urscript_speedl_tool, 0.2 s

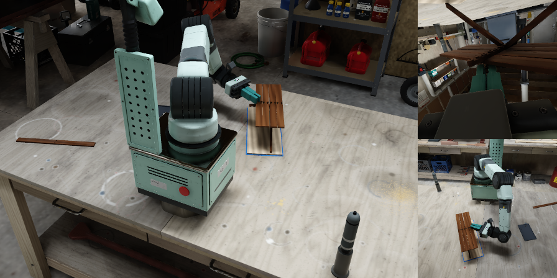R 170 861 1466, 69 14 -71, 72 1 69, 6. Camera 1003, -1 58 81, 100 1 0

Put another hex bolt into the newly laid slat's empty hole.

speedl(in_tool([0.005, -0.003, -0.003, 0.00, 0.00, 0.00]), a=5)
rq_move(255)
